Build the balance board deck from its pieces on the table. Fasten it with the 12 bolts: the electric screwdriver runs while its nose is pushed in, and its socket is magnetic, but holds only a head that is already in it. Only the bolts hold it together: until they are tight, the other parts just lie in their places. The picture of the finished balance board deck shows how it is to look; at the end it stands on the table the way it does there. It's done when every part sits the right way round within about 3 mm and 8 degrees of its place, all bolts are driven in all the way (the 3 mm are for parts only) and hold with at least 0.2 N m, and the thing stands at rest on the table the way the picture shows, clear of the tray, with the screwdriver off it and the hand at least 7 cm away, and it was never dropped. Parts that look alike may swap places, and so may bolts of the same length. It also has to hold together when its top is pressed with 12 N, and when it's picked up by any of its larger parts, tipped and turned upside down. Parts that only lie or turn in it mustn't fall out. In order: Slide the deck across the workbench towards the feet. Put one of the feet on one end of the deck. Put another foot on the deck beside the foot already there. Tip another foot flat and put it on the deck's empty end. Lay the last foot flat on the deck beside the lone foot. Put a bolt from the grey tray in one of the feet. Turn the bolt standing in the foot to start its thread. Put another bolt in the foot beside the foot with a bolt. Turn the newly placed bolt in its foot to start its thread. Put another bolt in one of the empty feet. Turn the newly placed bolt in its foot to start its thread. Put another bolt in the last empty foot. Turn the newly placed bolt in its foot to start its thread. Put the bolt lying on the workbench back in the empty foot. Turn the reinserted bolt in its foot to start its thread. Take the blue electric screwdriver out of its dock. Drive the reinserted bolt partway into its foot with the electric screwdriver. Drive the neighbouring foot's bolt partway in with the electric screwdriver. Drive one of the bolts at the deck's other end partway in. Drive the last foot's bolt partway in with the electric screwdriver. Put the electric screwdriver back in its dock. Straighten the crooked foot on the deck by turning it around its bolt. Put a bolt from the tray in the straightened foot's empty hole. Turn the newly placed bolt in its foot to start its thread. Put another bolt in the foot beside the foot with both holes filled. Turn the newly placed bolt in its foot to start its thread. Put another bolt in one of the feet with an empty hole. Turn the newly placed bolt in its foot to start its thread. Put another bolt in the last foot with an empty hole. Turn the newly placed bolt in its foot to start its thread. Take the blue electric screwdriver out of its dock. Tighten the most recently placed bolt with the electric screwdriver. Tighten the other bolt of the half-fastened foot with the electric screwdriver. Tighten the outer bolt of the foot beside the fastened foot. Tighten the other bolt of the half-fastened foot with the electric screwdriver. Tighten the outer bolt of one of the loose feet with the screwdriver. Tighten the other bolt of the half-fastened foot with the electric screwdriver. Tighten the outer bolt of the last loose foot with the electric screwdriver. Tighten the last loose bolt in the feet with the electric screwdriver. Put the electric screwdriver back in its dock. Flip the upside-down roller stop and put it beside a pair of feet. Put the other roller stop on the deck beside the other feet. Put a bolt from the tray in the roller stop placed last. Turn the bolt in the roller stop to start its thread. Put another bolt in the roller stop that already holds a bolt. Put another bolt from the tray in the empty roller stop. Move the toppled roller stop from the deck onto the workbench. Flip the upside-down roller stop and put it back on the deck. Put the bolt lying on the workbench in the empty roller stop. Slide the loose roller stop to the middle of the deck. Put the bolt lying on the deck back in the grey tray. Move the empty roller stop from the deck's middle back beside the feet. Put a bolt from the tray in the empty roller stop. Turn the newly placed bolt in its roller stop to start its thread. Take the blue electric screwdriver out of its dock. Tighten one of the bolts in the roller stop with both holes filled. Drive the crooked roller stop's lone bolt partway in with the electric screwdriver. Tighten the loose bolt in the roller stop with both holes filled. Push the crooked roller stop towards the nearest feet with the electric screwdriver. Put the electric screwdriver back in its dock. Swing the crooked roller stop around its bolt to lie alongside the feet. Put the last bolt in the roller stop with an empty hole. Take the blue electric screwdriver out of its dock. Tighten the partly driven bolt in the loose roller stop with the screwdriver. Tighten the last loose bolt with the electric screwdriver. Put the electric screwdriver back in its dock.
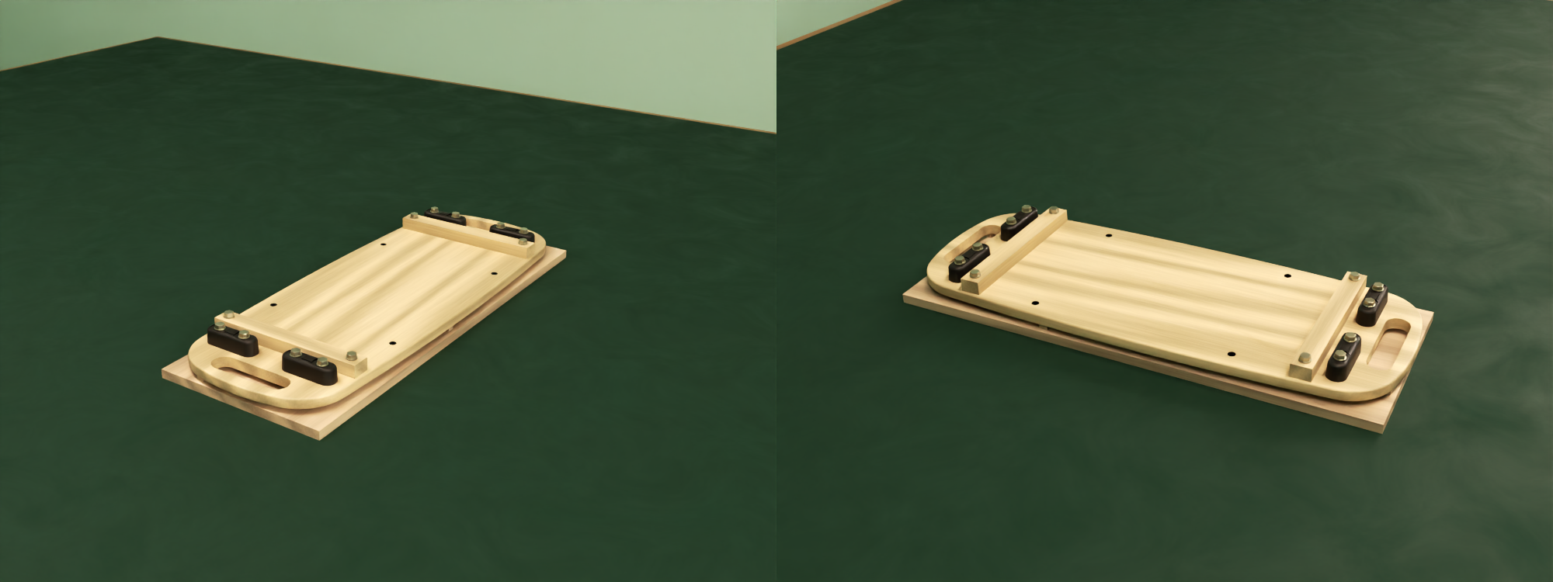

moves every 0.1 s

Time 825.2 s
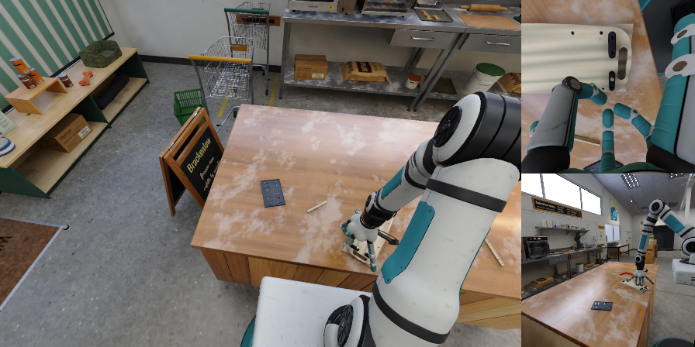C551 R589708337500600500400500500016t500483633i612464629m510513632r491513633l387463629e575549307

R505504493500479500500
R508508489500463500500
R510510487500456500500
R509510487500458500500
R507509492500472500500
